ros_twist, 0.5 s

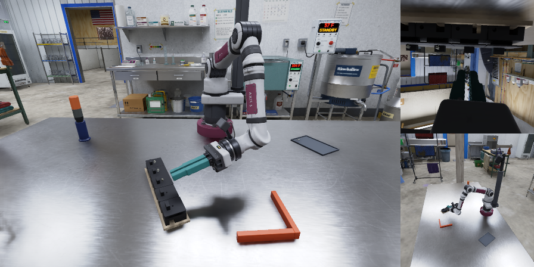R 479 -98 843, 41 -88 -25, 91 41 4, 6. Camera 896 -5 1137, -91 -7 -40, -7 100 -1

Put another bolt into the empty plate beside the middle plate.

twist: {linear: {x: 0.017, y: -0.027, z: -0.044}, angular: {x: -0.06, y: 0.02, z: 0.05}}
gripper: {position: 0.000}
